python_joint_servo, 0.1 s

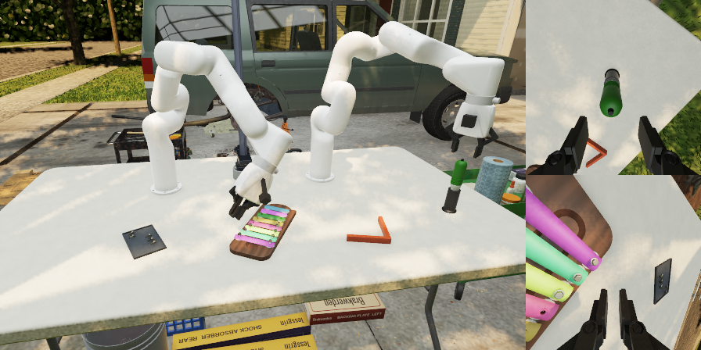R joints 59 22 -11 117 -32 64 52, 438 -71 849, 23 -55 -80, 21 -78 59, 14. L joints -98 15 59 105 -14 68 84, 424 694 999, 0 0 -100, 87 50 0, 60. Camera 1308 -144 1360, -90 16 -41, 17 99 0
right.servo_j([1.026, 0.377, -0.190, 2.037, -0.564, 1.109, 0.906])
right.gripper.move(0.014)
left.servo_j([-1.715, 0.258, 1.025, 1.829, -0.237, 1.184, 1.475])
left.gripper.move(0.060)

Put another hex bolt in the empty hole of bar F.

right.servo_j([1.063, 0.353, -0.223, 2.105, -0.639, 1.121, 1.093])
